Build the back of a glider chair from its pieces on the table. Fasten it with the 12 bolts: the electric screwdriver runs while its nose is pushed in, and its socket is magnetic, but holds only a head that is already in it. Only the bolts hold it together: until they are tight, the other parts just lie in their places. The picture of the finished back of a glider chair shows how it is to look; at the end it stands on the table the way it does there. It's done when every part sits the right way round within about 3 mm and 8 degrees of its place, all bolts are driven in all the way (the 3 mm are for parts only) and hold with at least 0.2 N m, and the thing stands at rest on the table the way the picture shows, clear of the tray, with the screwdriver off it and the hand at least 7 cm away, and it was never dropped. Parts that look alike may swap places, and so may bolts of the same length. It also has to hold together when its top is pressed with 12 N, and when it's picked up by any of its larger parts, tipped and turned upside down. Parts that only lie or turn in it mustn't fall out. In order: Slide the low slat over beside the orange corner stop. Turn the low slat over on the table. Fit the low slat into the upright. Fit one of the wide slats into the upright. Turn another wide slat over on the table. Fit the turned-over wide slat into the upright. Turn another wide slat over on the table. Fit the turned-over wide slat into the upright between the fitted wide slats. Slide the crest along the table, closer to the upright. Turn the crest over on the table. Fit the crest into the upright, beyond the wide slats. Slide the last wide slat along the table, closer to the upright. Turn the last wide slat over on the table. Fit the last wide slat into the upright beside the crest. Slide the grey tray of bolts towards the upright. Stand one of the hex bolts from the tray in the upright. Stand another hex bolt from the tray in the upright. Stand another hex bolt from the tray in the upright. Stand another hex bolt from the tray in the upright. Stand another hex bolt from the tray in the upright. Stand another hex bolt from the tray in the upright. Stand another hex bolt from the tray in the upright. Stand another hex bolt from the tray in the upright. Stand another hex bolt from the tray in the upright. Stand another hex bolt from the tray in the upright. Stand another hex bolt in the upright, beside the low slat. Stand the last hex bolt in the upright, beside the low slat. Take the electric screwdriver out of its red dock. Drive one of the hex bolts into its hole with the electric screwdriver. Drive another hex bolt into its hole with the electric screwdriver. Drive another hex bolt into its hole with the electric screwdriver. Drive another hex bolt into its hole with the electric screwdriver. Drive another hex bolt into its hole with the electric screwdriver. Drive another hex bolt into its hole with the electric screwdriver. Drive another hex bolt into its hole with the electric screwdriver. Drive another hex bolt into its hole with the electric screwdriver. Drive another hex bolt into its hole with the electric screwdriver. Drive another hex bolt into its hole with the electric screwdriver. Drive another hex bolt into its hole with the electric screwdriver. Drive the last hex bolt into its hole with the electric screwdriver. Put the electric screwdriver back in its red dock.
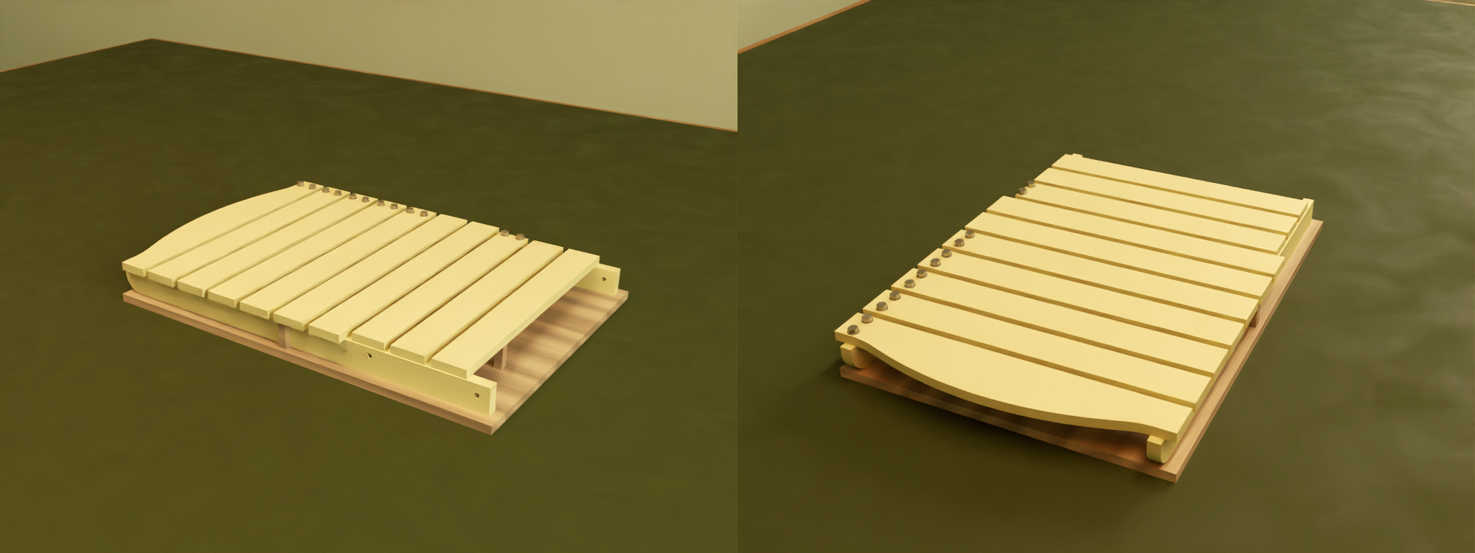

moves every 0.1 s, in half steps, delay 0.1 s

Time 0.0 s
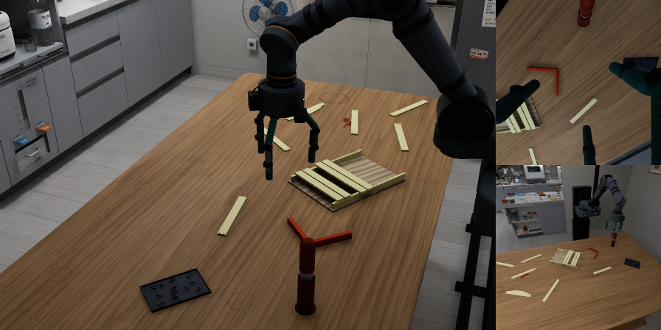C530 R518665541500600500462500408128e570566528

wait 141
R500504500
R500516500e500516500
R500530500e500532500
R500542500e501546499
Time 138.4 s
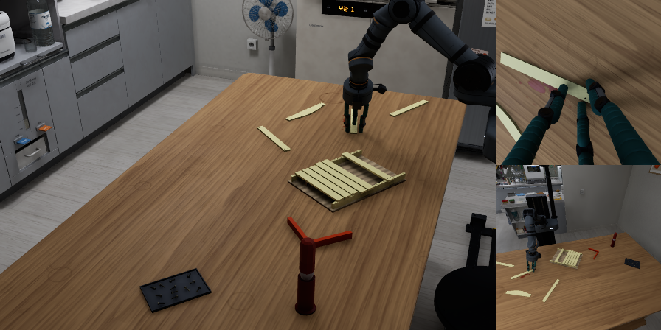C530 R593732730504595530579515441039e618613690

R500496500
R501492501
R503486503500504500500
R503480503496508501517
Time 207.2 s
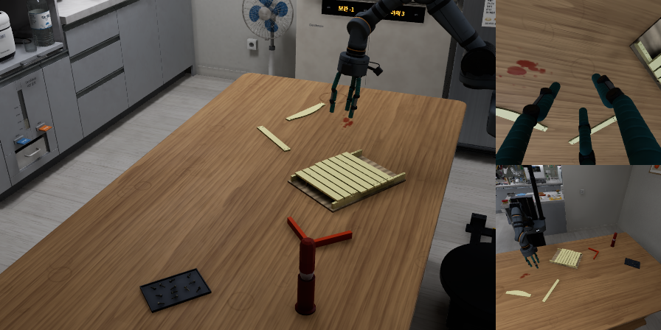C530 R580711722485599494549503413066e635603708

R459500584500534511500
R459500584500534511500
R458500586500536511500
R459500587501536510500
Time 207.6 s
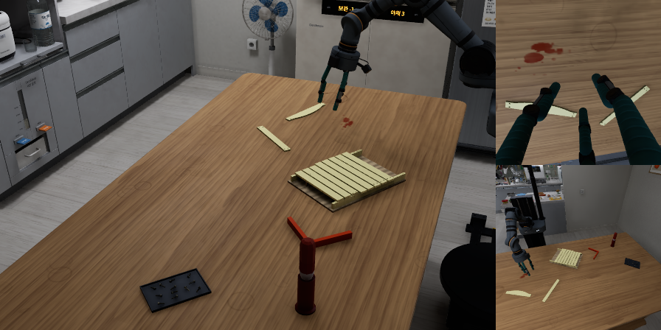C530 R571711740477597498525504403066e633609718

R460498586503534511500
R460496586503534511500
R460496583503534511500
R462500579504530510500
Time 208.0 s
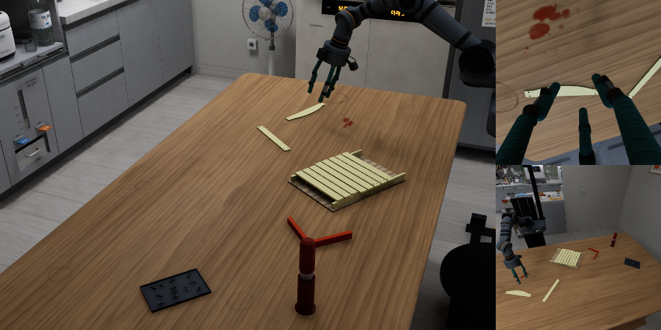C530 R562711759470595505499505400066e630617726

R468500562506524509500
R477498542504518507500
R487498524503510506500
hold
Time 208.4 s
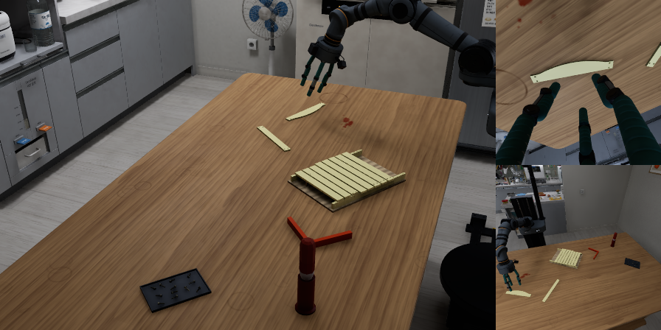C530 R556711772467594513479506402066e627626731

R499500501
hold
hold
hold
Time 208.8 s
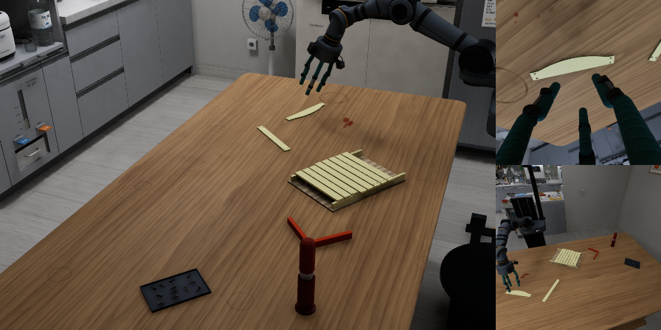C530 R555711774466593514478506403066e627626732

hold
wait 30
R497504503503502500500
R490514507506504500500
R481528512511506503500
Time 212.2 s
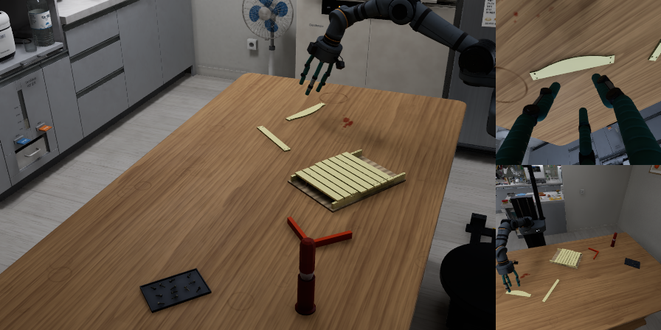C530 R555711774466593515478507403066e627626731

R471544522520508503500
R467552523523510503500
R467556521521510505500
R476552518517508503500
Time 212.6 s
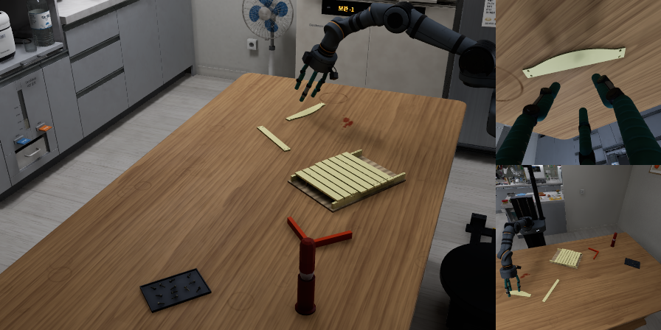C530 R550720778466590527472518406066e622634728

R484542510511504503500
R491530506
R497522500
R499514501
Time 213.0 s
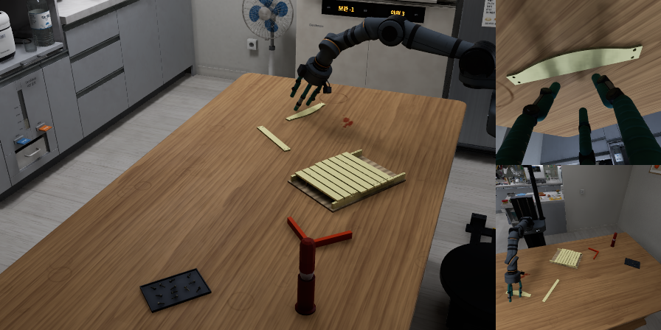C530 R546729780465587535468525408066e619643726

hold
R500502500
hold
hold
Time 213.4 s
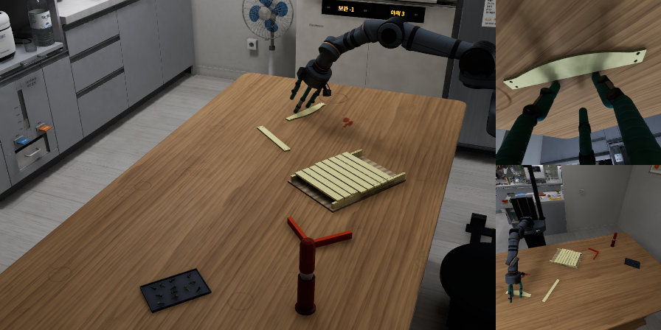C530 R546731780465587536468525408066e619644726

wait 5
R501500499
R503498494
R507498490
R513498485
R520496481
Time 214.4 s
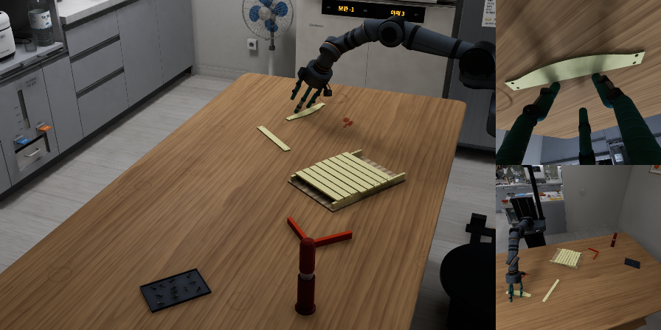C530 R547731779465587536468525408066e619642725

R527498474
R533500468
R536502462
R539502460
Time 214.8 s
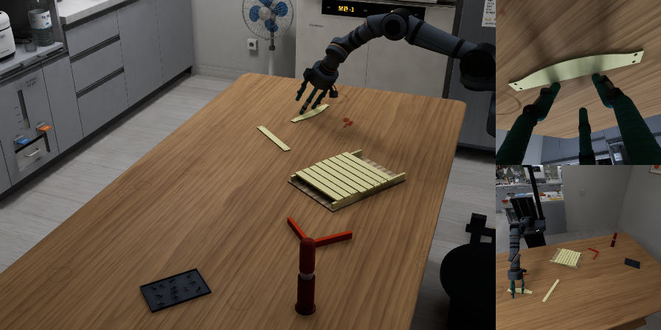C530 R552730774464586536468525408065e621635721

R540502458
R540502458
R536502462
R530502468
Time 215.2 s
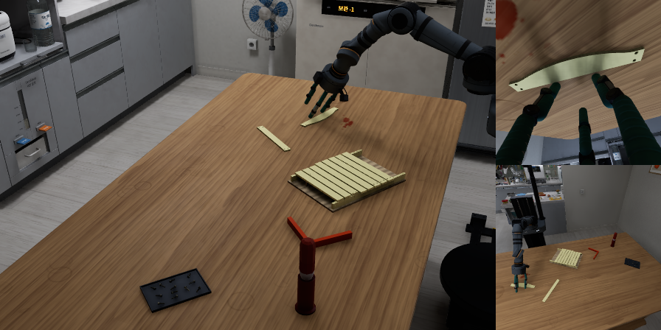C530 R560730765464586536468525408065e624628713

R526500475
R520500481
R514502486
R509502492
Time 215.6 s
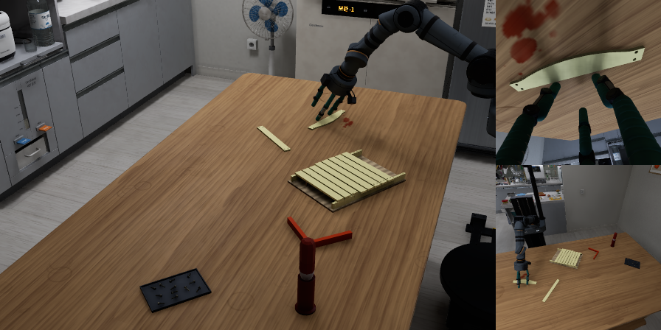C530 R566730760464586536468525408066e627626708

hold
hold
hold
hold
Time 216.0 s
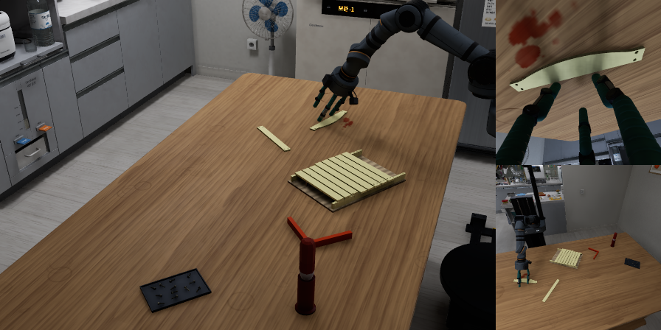C530 R567730758465587536468525408065e628625707

R500500500
hold
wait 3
R500496500
R499490499499500499500
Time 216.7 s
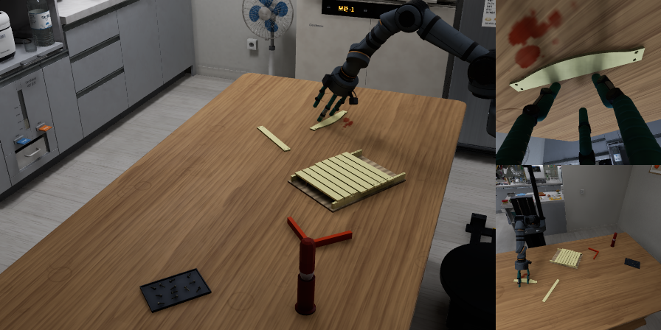C530 R567730758465587536468525409066e628625707

R499480499496500496500
R501470499492500491500
R507462499485500487500
R511458495478500483500
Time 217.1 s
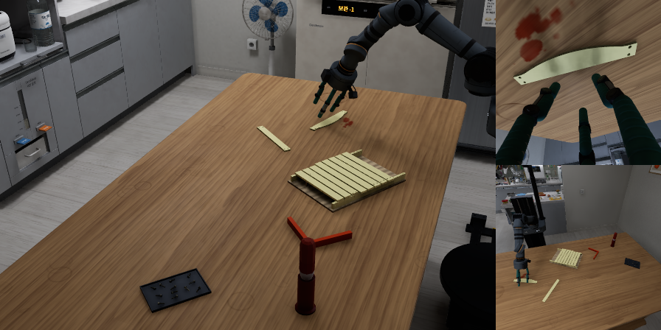C530 R567725758469590532469523408066e627621709

R511458492473498478500
R510458490471498478500
R509462489472498480500
R509466492476498481500
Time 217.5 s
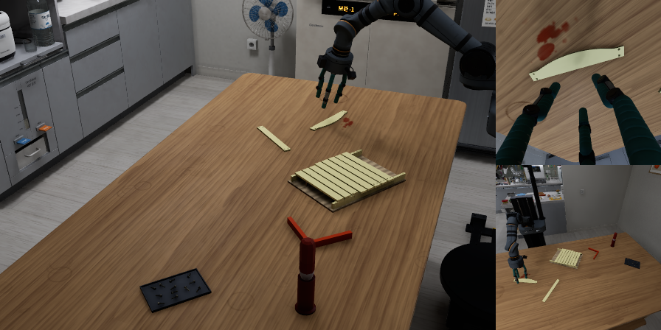C530 R570716757484598515472510405066e628617718

R506476494482500487500
R503486497487500493500
hold
R500498500499500499500
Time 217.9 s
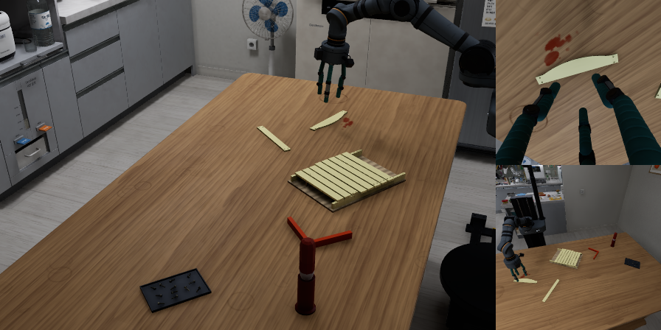C530 R571711756492600503473501404066e626621724

hold
hold
hold
hold
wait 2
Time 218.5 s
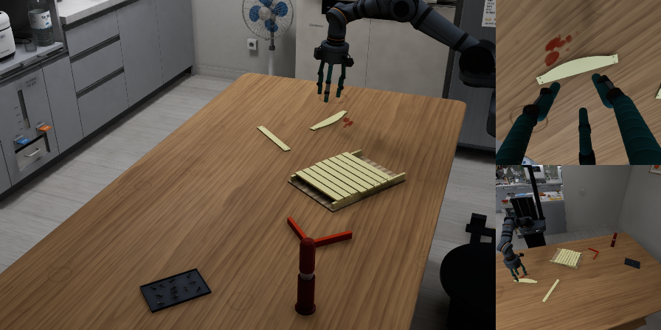C530 R571711755492600503473501404066e626622725

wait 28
R500500500500500500480
R503504503500496500500
R508508509499492499500
R520516517499484499500
R531524526499476496500
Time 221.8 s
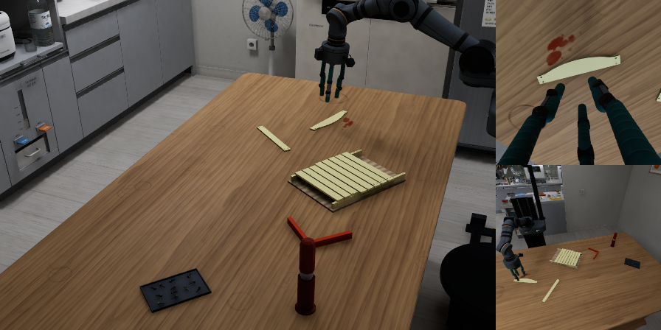C530 R572712757493600502477501403045e626622726

R538530530499470496500
R539532532499466496500
R540528533500464494500
R542524535500464494500
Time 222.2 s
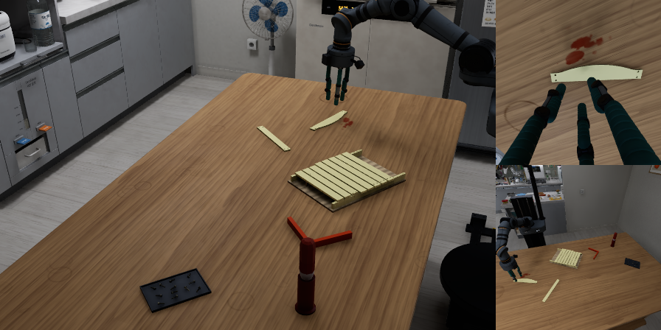C530 R580719763496600500500500400046e629623731

R540528533500466494500
R538538530500468494500
R527544522500476497500
R517546514500486497500
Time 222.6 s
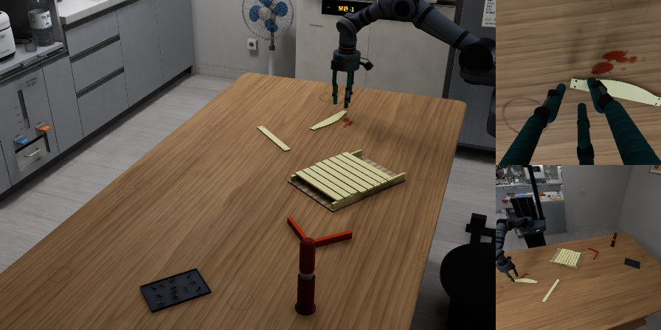C530 R588726770500600500525500403046e631625738

R508538506501492499500
R503528503
R501516501
R499506501
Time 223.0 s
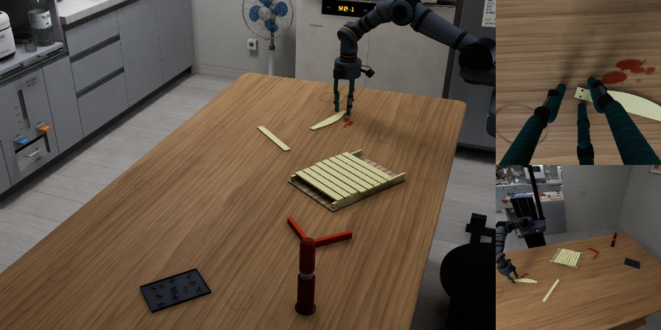C530 R590733771500600500530500405046e630629740

R499502501
hold
R500500500500500500479
hold
hold
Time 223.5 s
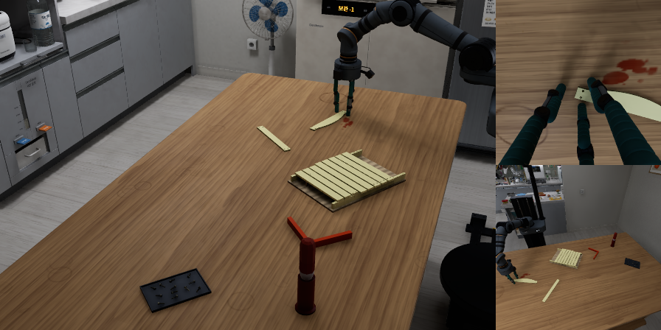C530 R590734771500600500530500405045e630630740

hold
hold
hold
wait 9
R500492500501500499500
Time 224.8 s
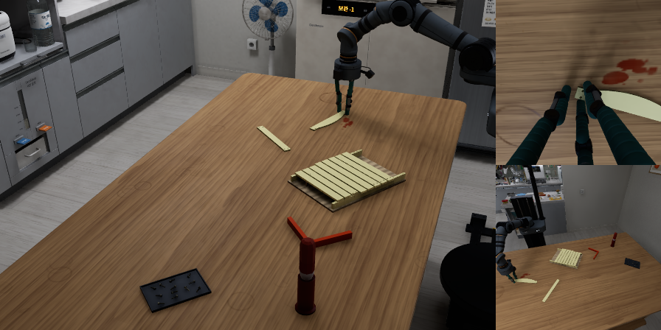C530 R590734771500600500530500405027e630630740

R500480500503500497500
R500462497507500493500
R499446496512500489500
R499430496514500486500
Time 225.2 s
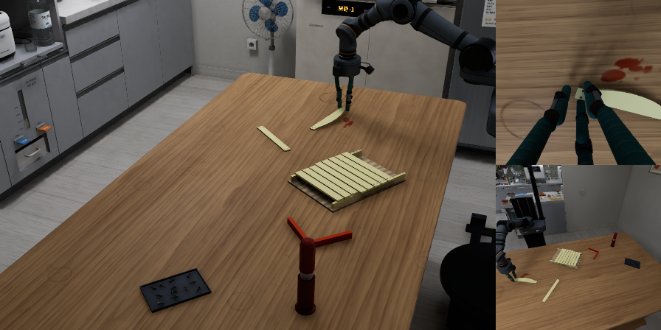C530 R590728771504600504530503405027e630628738

R503422494517500483500
R513422493522500479500
R521428490524500476500
R526434486526500475500
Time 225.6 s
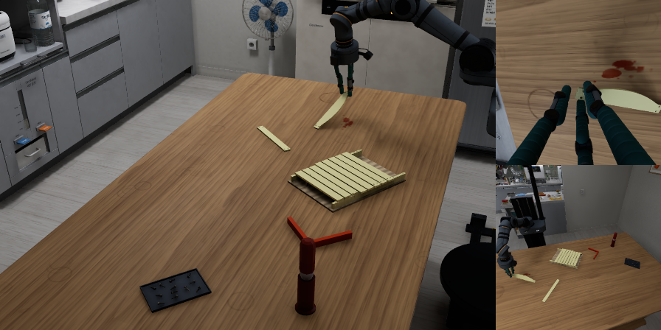C530 R592712770516597518531512406027e628622730

R530438485527502474500
R531440484529502472500
R533442482530500471500
R534446481530500471500
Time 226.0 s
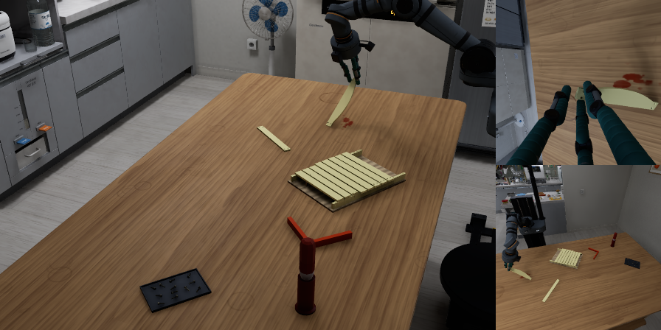C530 R598698767533587537534525409027e626618719

R534448481529500469500
R533452482527500471500
R534456484529502472500
R534460484530502471500
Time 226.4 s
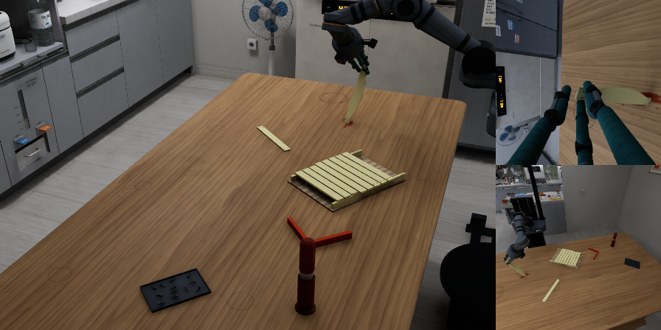C530 R605687763548570553541536416027e623617709

R533464482530500471500
R531470481530500471500
R533474482529500472500
R533478482529502472500
